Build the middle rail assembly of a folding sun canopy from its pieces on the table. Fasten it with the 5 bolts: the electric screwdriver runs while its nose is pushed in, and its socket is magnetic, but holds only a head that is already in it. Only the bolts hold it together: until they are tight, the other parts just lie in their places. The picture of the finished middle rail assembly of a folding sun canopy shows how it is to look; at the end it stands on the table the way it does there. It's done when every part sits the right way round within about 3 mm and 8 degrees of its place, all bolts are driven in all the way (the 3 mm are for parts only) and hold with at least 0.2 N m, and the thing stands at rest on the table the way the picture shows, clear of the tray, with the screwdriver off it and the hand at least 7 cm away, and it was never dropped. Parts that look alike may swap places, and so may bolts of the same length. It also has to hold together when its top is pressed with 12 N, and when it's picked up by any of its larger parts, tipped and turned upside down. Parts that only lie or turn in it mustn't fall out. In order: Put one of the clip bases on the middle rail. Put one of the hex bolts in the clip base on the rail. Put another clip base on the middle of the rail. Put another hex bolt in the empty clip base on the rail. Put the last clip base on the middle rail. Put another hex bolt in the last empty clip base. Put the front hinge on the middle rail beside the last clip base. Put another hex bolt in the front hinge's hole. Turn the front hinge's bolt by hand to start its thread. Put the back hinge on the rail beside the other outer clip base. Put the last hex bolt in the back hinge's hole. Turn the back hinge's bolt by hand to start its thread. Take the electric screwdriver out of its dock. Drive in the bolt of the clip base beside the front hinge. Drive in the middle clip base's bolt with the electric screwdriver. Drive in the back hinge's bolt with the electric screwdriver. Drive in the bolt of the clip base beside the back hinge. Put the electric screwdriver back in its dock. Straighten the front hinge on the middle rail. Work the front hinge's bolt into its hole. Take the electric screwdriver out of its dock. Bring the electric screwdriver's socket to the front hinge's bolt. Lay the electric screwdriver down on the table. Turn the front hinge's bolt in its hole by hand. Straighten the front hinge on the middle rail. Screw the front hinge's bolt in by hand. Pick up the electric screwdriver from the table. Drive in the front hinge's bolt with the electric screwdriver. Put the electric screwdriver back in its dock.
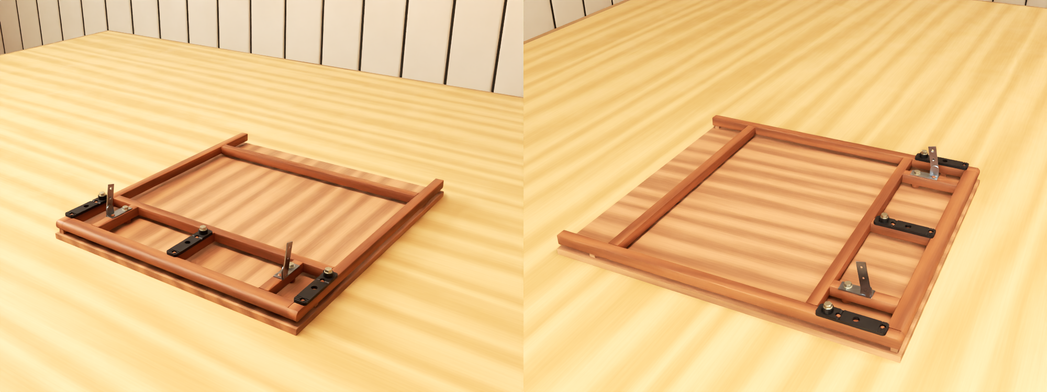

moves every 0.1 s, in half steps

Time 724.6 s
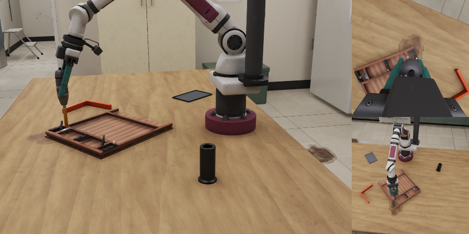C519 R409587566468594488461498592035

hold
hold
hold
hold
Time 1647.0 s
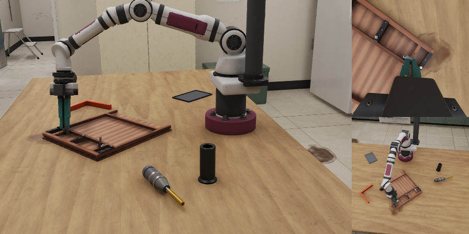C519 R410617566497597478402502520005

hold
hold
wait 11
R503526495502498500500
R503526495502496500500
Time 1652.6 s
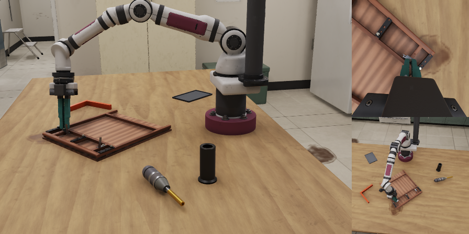C519 R410617566497597478401500511005

R503528495500496500500
hold
R503528495502496498500
R503526495502496498500
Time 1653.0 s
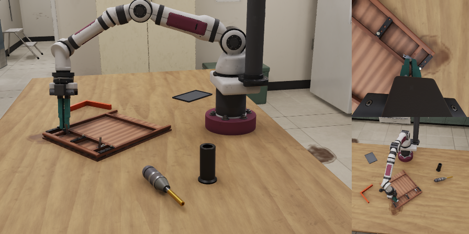C519 R410617566498597478400500509005

R503526495500496500500
R503526495500496500500
hold
R503526495502496500500
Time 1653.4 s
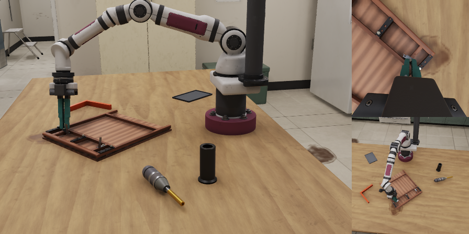C519 R409617566497597478400499508005

hold
R503526495500496500500
R503526495500496498500
R503526495500494498500
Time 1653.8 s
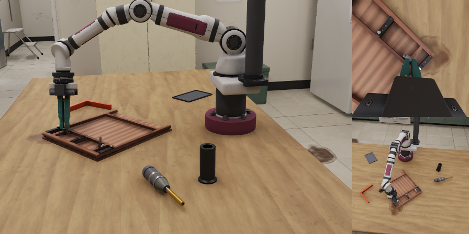C519 R409617566498597478400499506005

hold
R503526497502496500500
hold
R503526497502496500500
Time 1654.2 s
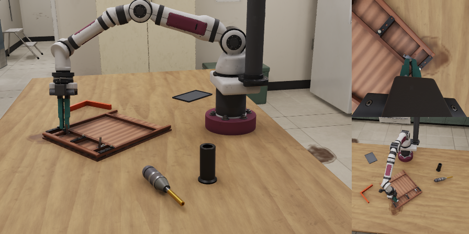C519 R409617566497597478400498504005

hold
hold
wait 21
R503526497500496500500
hold
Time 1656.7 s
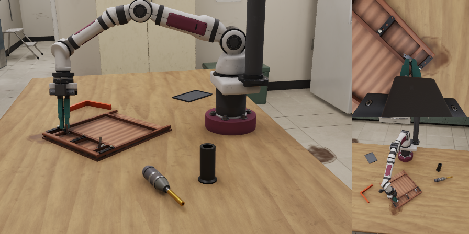C519 R409617566497597477400498503005

R503526497502496500500
hold
R503526497502496498500
hold
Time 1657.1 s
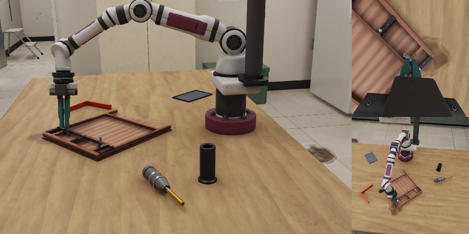C519 R409617566497597478400498501005

R503528497502496500500
hold
R503528497502496500500
hold
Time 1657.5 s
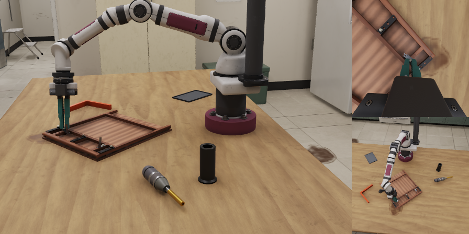C519 R409617566497597478400497499005

R503526497502496498500
hold
R503526497500496500500
hold
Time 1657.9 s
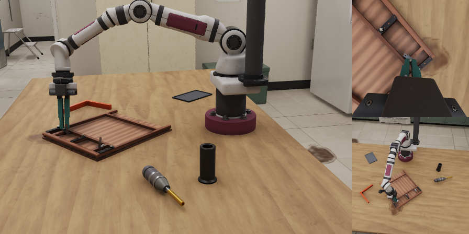C519 R409617566498597477400497498005

R503528497502496500500
hold
R503528495502496500500
hold
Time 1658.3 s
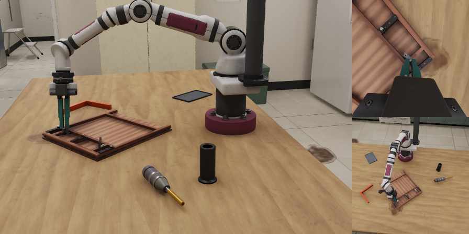C519 R409617566497597477400496496005

R505528495502496498500
hold
hold
R505528495500498500500
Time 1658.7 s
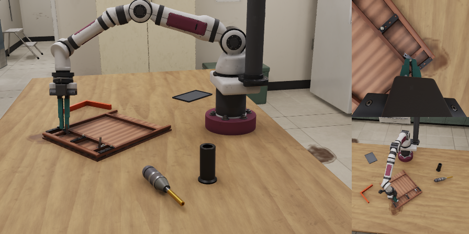C519 R409617566497597478400496495005

hold
hold
hold
hold
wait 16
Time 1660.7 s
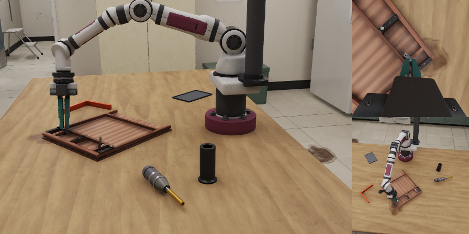C519 R409617566497597477400495494005

R505528495502496498500
hold
R505528495500496498500
R505528495500496498500
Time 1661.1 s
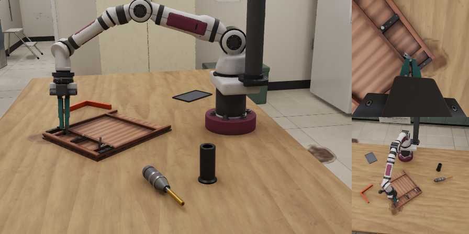C519 R409617566497597477400495493005

hold
R505526495502496498500
hold
R505526495500496500500
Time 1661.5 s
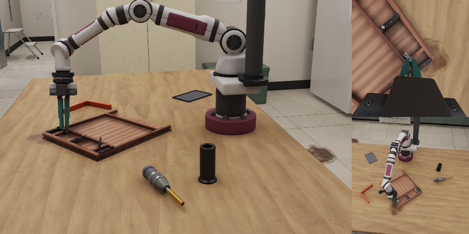C519 R409617566497597478401495491005

R505528495500496500500
hold
R505528495502496498500
hold
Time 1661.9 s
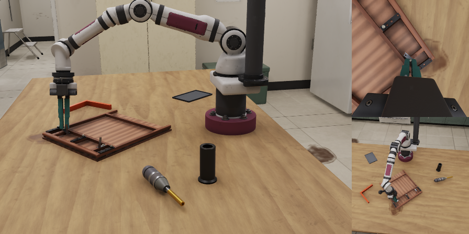C519 R409617566497597478401494489005

R505528495500496498500
R505528495500496498500
hold
R505528495502496498500
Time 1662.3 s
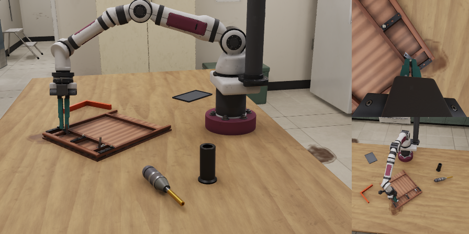C519 R409617566497597477401494488005

hold
R503528497500496500500
hold
hold
R503526497502498498500
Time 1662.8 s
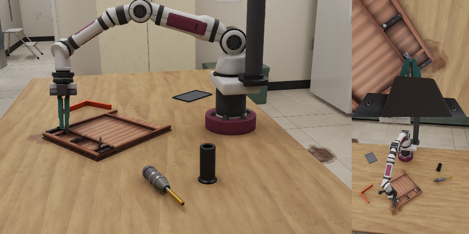C519 R409617566497597477401494486005

hold
hold
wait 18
R503526495502498500500
R503526495502496500500
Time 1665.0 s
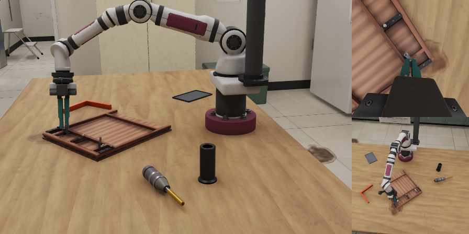C519 R409617566497597478401494485005

hold
R503528495500496500500
hold
hold
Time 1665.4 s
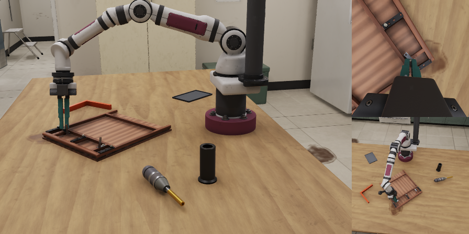C519 R409617566497597477402493484005

R503526495502496498500
hold
R503526497500496500500
R503526497500496500500
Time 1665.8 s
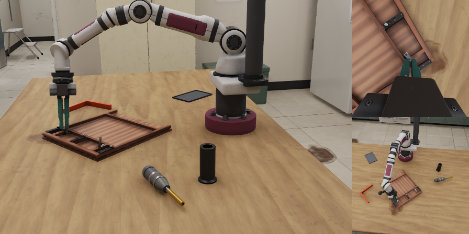C519 R409617566498597477402493482005

hold
R505526497502496500500
hold
hold
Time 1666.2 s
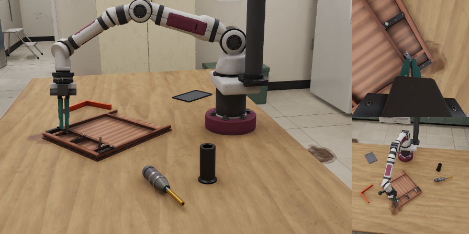C519 R409617566497597477402492480005

R505526497502496498500
hold
R505526495
R505526495500496498500
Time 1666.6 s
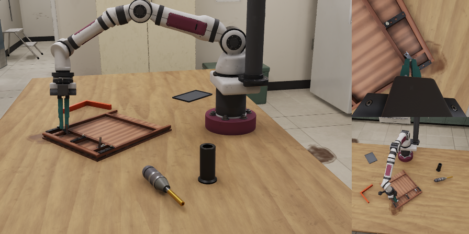C519 R409617566497597478403492479005

hold
hold
hold
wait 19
R505526495502498500500
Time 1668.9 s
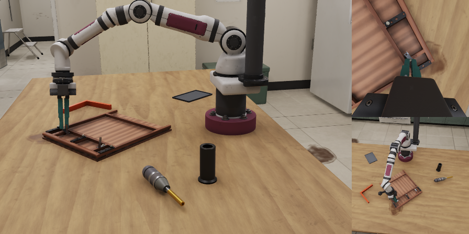C519 R409617566497597477403492477005

hold
R503528495500496498500
R503526495500496498500
hold
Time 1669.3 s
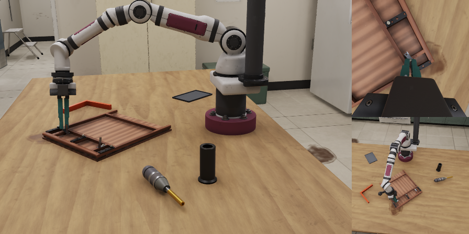C519 R409617566498597477403492476005

R503526495502498500500
R503526495500496500500
hold
R505526497
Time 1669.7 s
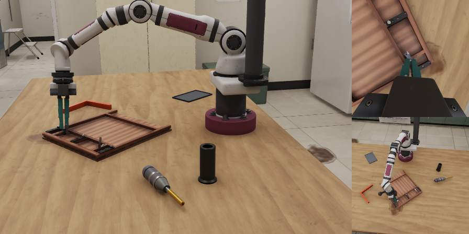C519 R409617566497597477404491474005

R505528497502496498500
hold
R505528497502496500500
hold
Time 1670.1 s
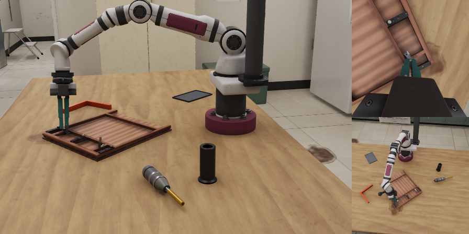C519 R409617566497597477404491472005

hold
R505528497502496498500
hold
hold
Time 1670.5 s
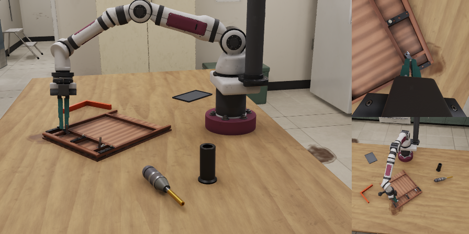C519 R409617566497597477405490471005

R505526497502496498500
hold
hold
R505526497500498500500
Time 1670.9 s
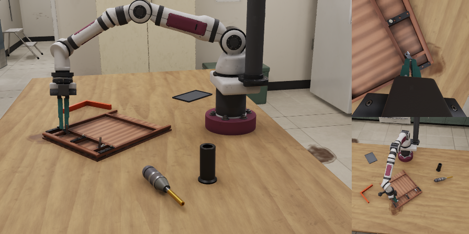C519 R409617566497597478405491470005

hold
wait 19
R505526497502498498500
hold
R505526495502496498500
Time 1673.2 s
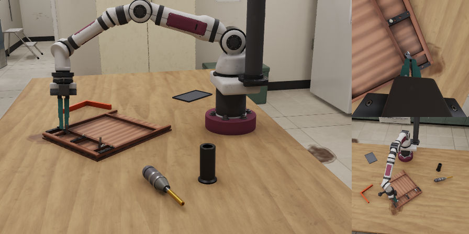C519 R409617566497597477406490469005

hold
R505526495502496498500
hold
R505526495500496500500
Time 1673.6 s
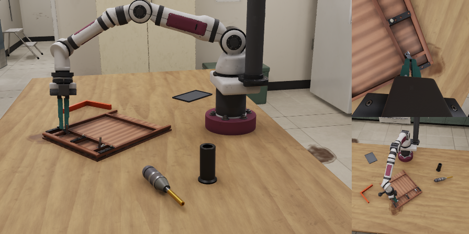C519 R409617565497597478406490467005

R505526495500496500500
hold
R505526495502496498500
hold
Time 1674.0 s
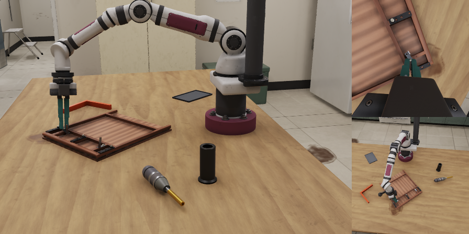C519 R409617565497597478407489466005

R505526495500496498500
R505526495500496500500
R505526495502496500500
R505526495502496498500
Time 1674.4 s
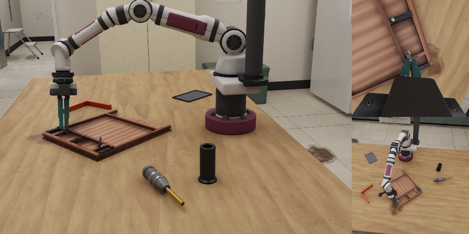C519 R409617565497597478407489464005

R505526495500496498500
R505526495500496498500
hold
R505528495502496500500
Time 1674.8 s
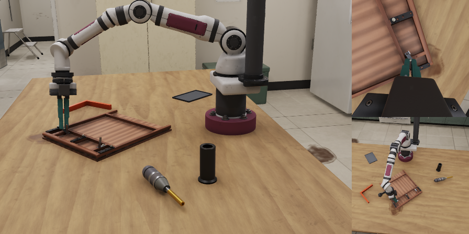C519 R409617565497597477408489463005

hold
R505528497500496498500
hold
hold
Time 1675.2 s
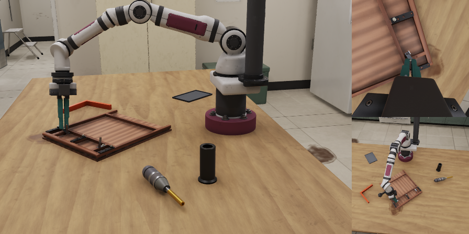C519 R409617565498597477408489461005

hold
hold
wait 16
R505528497502498500500
hold
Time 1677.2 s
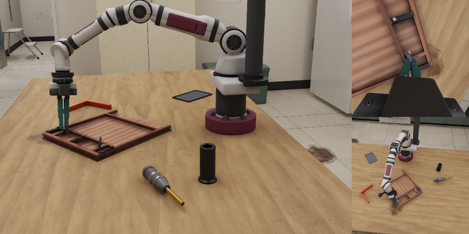C519 R409617565497597477409488461005

R505528497502496498500
R505528497502496498500
R505526497502496498500
R505526497502496500500
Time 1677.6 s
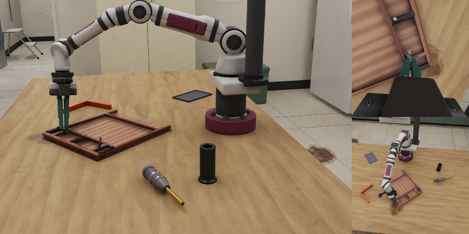C519 R409617565497597477409488460005

R505526497502496500500
hold
R505526497502496498500
R505526497502494498500
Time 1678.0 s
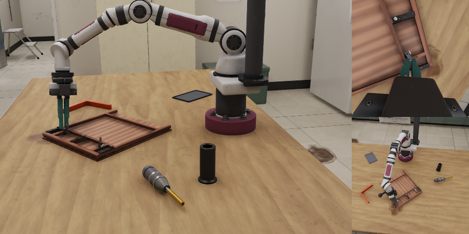C519 R409617565497597477410488458005

hold
R505526495502496500500
R505526495502496500500
hold
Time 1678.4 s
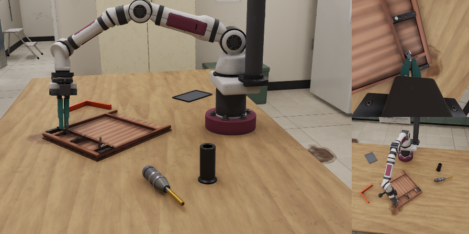C519 R409617565497597478411487457005

R505526495500494498500
hold
hold
R505526495502496500500
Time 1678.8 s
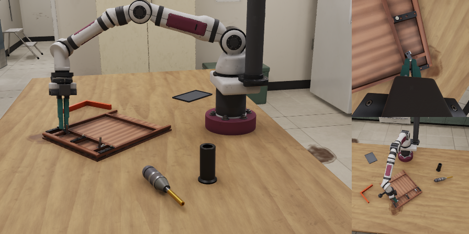C519 R409617565497597477411487455005

hold
R505526497500496500500
R505526497500496498500
hold
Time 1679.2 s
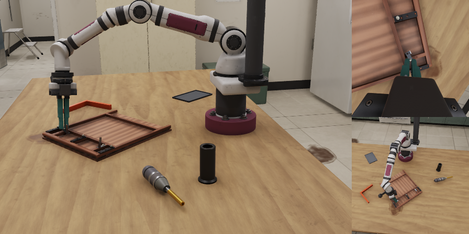C519 R409617565497597477412487454005

hold
hold
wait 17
R505526495502498500500
R505526495502496500500
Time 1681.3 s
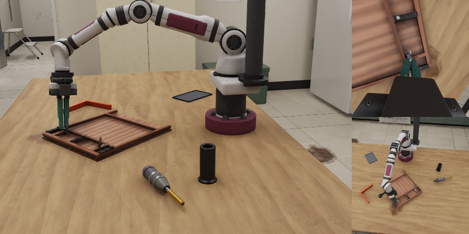C519 R409617565497597477412486454005

hold
hold
R505526495502496498500
R505526495502494498500
hold
